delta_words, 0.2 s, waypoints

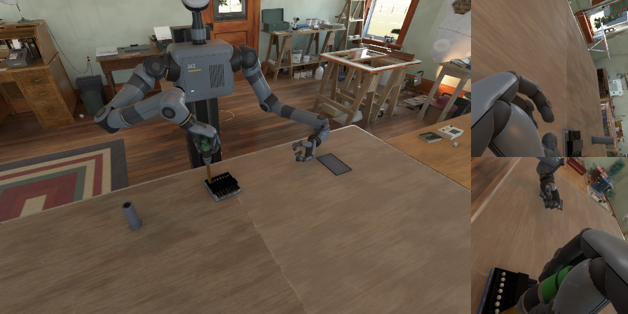R -114 516 737, 1 100 -2, 99 0 15, 26, tips 17 16 124, 25 60 125, 6 59 125, -14 43 56. L 256 621 853, -96 -12 -23, -14 -50 85, 5, tips 18 -31 107, 25 -61 109, 6 -44 75, -13 -41 67. Base. Camera 722, -1 60 80, 100 2 0

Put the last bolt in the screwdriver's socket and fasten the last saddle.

R up 1 away 1 close 15t503531492i499485494m500486493r500500500 L right 0 tipaway 0 close 1t500499501i500501500m500500500r500500500 B500500500
